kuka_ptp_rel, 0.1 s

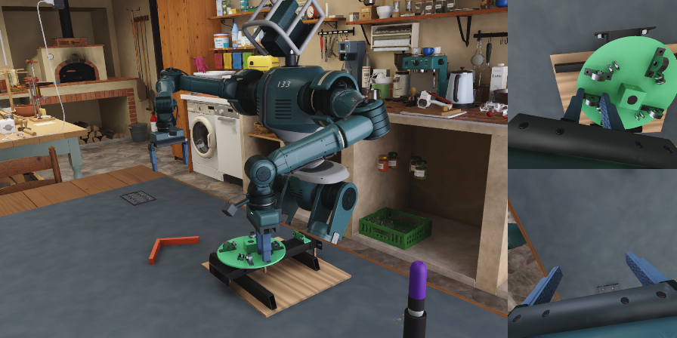R joints 108 51 -112 113 -83 78 -30, 418 -214 198, 0 0 -100, 100 -1 0, 110. L joints 88 57 -106 82 -88 73 2, 501 379 102, -1 0 -100, -38 -92 0, 29. Torso joints 395. Base. Camera 1097 1103 584, -60 -75 -28, -77 63 -5

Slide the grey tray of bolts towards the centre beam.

R: PTP_REL {A1 -0.12, A2 0.97, A3 -0.18, A4 -0.03, A5 -0.32, A6 0.01, A7 -0.92}
L: PTP_REL {A1 0.28, A2 0.12, A3 0.10, A4 0.21, A5 0.03, A6 0.33, A7 0.07}
